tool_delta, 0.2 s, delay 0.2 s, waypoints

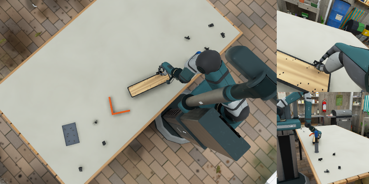R 160 1304 287, -35 93 -14, -34 1 94, 5, tips 16 32 124, 16 59 126, 6 45 63. Base. Camera 1386, 1 99 11, 100 -1 0

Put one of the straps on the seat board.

R510489519500499490495t501511497i501489496m500500500 B500500500
